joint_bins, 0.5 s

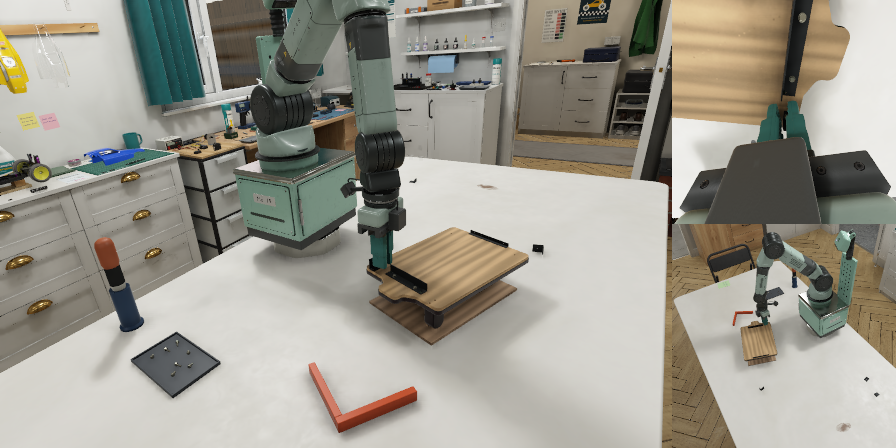R joints 13 39 -7 129 20 13 -38, 340 -148 107, -1 0 -100, 0 -100 0, 11. Camera 717 -763 517, -57 71 -41, 80 59 -8

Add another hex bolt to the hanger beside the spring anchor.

122 118 121 128 125 139 132 30
